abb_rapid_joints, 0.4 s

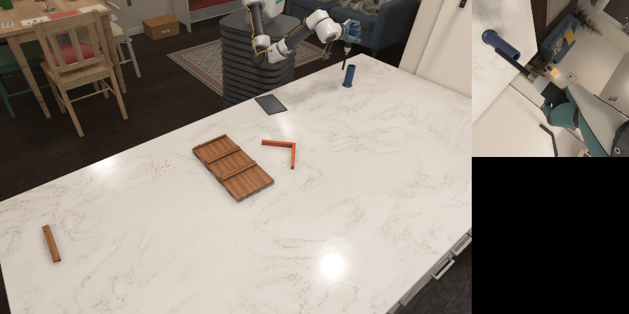R joints 35 30 111 94 -76 -128, 578 -155 275, 85 51 -15, -53 83 -17, 0, tips 36 65 102, 20 36 71, 5 35 71, -9 30 67, -24 37 54. Torso joints 276. Base. Camera 883 -1602 832, -42 62 -67, 83 55 -1
MoveAbsJ [34.7,30.5,110.7,93.8,-76.2,-127.5], vmax, fine, tool0;
g_MoveTo 0.0;
Set_thumb [36.4,65.3,102.1];
Set_index [19.6,35.7,71.5];
Set_middle [5.5,34.7,70.8];
Set_ring [-8.9,30.3,66.7];
Set_little [-23.6,37.3,54.5];
Set_torso [276.1];
Set_base [0.0,0.0,0.0];

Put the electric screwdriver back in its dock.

MoveAbsJ [35.3,22.9,113.6,86.1,-79.5,-123.9], vmax, fine, tool0;
Set_thumb [34.1,71.7,98.3];
Set_index [20.6,44.6,54.4];
Set_middle [5.2,44.7,53.8];
Set_ring [-10.2,41.6,48.8];
Set_little [-19.8,38.0,54.5];
Set_base [0.0,-0.1,0.0];
